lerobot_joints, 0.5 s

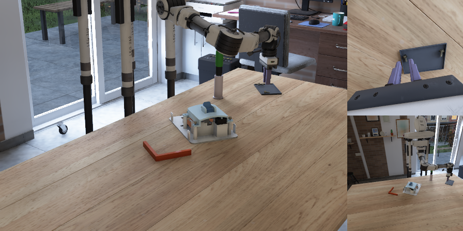R joints 17 76 -99 113 73 -87 -130, 572 289 64, 0 0 -100, -73 68 0, 20. Torso joints 689. Base. Camera 1583 -1710 779, -57 73 -37, 79 61 0
{"j1.pos": 17.4, "j2.pos": 75.7, "j3.pos": -99.2, "j4.pos": 112.8, "j5.pos": 73.3, "j6.pos": -87.4, "j7.pos": -130.2, "grip.pos": 19, "t1.pos": 688.7, "forward.pos": 0.0, "left.pos": 0.0, "turn_left.pos": 0.0}

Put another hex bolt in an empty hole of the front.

{"j1.pos": 17.5, "j2.pos": 74.4, "j3.pos": -101.0, "j4.pos": 111.8, "j5.pos": 71.4, "j6.pos": -86.0, "j7.pos": -131.0, "grip.pos": 19, "t1.pos": 688.7, "forward.pos": 0.0, "left.pos": -0.2, "turn_left.pos": 0.0}
